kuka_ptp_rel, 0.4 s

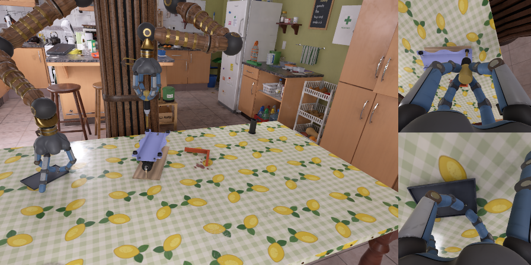R joints 75 59 -118 94 54 -68 -42, 549 -412 772, 0 1 -100, 26 97 1, 13, tips 0 -16 163, 146 0 158, 0 16 162, -146 0 158. L joints 31 67 -100 130 63 -96 116, 439 -1 1047, 4 -2 -100, -95 -30 -3, 24, tips 0 27 177, 22 -1 178, 0 -16 177, -20 -1 178. Torso joints 499. Base. Camera 1577 -231 1394, -83 37 -42, 38 92 6

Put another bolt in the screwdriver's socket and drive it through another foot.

R: PTP_REL {A1 -0.05, A2 -0.16, A3 -0.07, A4 -0.26, A5 -0.10, A6 0.16, A7 -0.07}
R: GRIP(12.9)
L: PTP_REL {A1 0.05, A2 -0.15, A3 -0.24, A4 -0.15, A5 -0.27, A6 0.14, A7 -0.12}
L: GRIP(8.6)
